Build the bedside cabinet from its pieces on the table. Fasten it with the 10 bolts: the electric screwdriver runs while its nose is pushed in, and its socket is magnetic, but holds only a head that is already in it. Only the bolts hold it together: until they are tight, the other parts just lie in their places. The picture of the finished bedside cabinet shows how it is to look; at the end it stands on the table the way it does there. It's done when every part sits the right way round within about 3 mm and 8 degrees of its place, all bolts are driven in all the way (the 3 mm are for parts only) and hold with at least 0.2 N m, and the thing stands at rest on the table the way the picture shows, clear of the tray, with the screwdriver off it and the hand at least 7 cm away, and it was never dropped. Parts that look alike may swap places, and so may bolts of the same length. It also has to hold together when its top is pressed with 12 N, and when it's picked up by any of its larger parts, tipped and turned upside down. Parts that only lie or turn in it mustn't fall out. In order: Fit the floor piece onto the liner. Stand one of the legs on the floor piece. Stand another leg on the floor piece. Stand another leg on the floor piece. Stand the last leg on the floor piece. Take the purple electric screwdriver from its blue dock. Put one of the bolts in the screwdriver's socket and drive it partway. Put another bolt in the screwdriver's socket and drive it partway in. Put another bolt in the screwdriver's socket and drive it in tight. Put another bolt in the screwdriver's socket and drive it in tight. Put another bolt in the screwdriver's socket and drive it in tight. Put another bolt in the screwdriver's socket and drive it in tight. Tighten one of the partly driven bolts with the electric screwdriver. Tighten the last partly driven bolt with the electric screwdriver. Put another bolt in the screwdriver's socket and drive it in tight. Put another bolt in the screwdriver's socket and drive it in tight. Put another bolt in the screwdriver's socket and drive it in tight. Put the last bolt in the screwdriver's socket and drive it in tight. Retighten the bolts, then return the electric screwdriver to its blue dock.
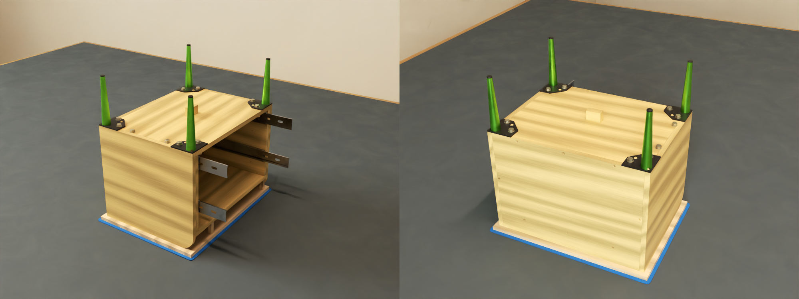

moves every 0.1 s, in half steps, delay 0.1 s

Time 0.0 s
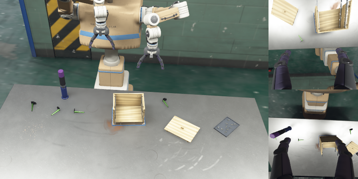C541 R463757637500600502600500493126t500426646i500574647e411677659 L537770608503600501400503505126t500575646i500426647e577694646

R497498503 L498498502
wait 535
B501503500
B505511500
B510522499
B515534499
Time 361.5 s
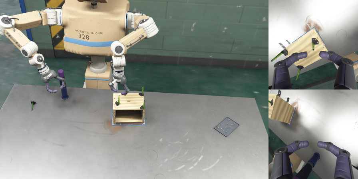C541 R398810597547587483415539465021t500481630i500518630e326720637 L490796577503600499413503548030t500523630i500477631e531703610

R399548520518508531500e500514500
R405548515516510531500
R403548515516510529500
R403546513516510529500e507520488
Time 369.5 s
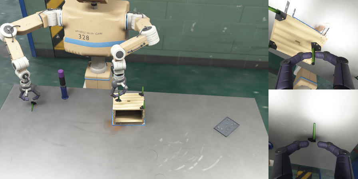C541 R348838604500600505401501485021t500481630i500518630e328730634 L493802576502600502421502439004t500511629i500491628e533712608

L500482500502432500500e486486503
L498484496502434500500
L496490492500432500500e482498497
L493496488500434498500e478498497
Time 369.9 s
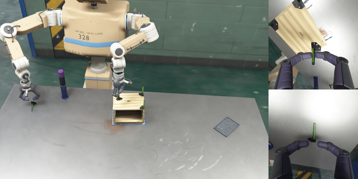C541 R348838604500600505401501485021t500481630i500518630e328731634 L493798576501600503458503409004t500511629i500491628e532709609

L493500486500434498500
L491500484500432500500
L491500486498432500500e478510495
L491500486498432500500e474502497
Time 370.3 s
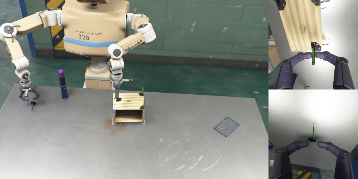C541 R348838604500600505401501485021t500481630i500518630e328730634 L492798574500600503504503400004t500511629i500491628e528710608

L491500486498432500500
L491500484500432500500
L491502486500434500500e470508496
L489502487500434500500
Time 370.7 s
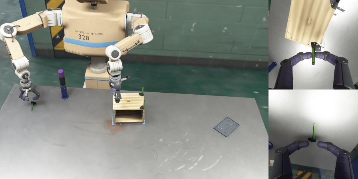C541 R348838604500600505401501485021t500481630i500518630e328730634 L489799572499600502550503413004t500511629i500491628e524711607

L491502486498432500500
L491504490498434500500e476514497
L496508494500434500500
L498510496500434500500
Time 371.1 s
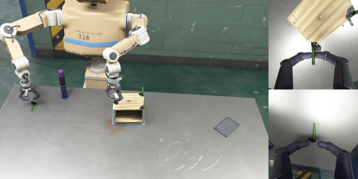C541 R348838604500600505401501485021t500481630i500518630e328730634 L486800570498600502584502446004t500511629i500491628e519713607

L500516500500432500500e490514497
L502522502498438500500
L502530502498454500500
L502532504500470500500
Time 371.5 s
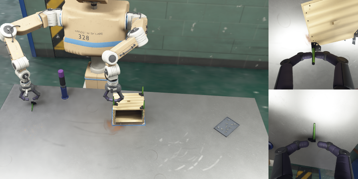C541 R348838604500600505401501485021t500481630i500518630e328730634 L485803569498600500599502490004t500511629i500491628e518716606

L502520504500486500500
hold
L502498504i500516488
hold
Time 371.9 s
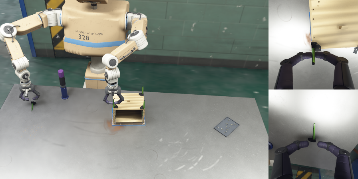C541 R348838604500600505401501485021t500481630i500518630e328730634 L484808569498600500600502503004t500511629i500491628e518720605

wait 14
Li500517488
hold
hold
hold
hold
hold
Lt500490495
hold
hold
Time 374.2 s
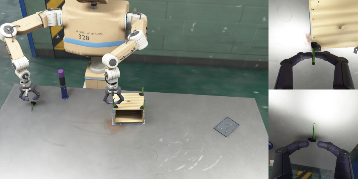C541 R348838604500600505401501485021t500481630i500518630e328730634 L485808569498600500600502503004t500511629i500491628e518720605

Lt500490494
hold
hold
hold
hold
hold
Li500517487
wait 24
L504500504500498502500
L504504504
L504508504
L504508504500500502500
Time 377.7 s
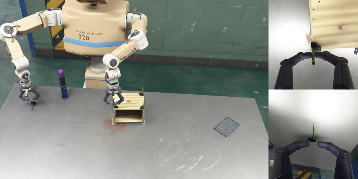C541 R348838604500600505401501485021t500481630i500518630e328730634 L485809569497600500600503504004t500511629i500491628e518720605

L504506504
L504504504500500502500t500490495
L502504504
L502502504
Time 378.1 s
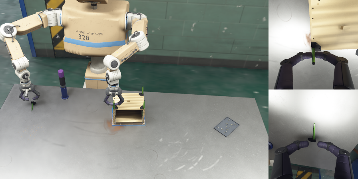C541 R348838604500600505401501485021t500481630i500518630e328730634 L485811569496600500600504504004t500511629i500491628e519721605

L502502504
hold
L502500504
hold
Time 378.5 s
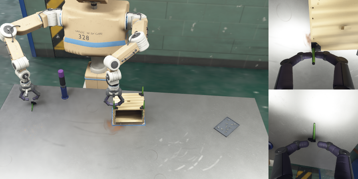C541 R348838604500600505401501485021t500481630i500518630e328730634 L485811569496600500600504504003t500511630i500491628e519722605

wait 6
L502498504
hold
hold
hold
hold
hold
Le498546496
hold
Lt500490494
hold
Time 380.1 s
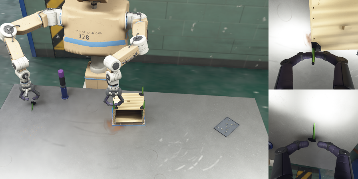C541 R348838604500600505401501485021t500481630i500518630e328730634 L485811569496600500600504504003t500511630i500491628e520727604

hold
hold
hold
hold
hold
